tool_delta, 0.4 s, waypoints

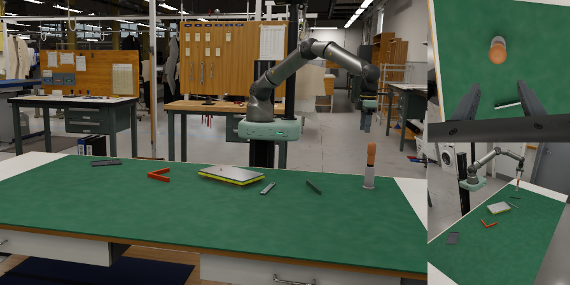R 629 277 1724, -2 100 1, -5 0 -100, 53. Base. Camera 532, 0 20 98, 100 -1 0

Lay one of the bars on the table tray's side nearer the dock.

R413502494499500450496
